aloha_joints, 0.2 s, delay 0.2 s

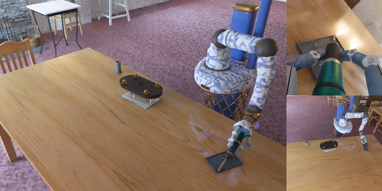R joints -66 72 1 110 -120 73 -103, 434 353 57, 94 10 -33, 18 -96 23, 22, tips 0 -25 145, 15 8 145, -13 5 146. Torso joints 595. Base. Camera 1382 713 933, -59 -60 -54, -72 70 0
[-1.146, 1.252, 0.022, 1.925, -2.102, 1.266, -1.793, 0.15, 0.000, -0.025, 0.145, 0.015, 0.008, 0.145, -0.013, 0.005, 0.146, 0.595, 0.000, 0.000, 0.000]

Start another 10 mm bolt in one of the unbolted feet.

[-1.160, 1.239, 0.031, 1.955, -2.086, 1.283, -1.780, 0.05, 0.001, 0.008, 0.125, -0.016, -0.021, 0.113, 0.008, -0.010, 0.132, 0.595, 0.000, 0.000, 0.000]
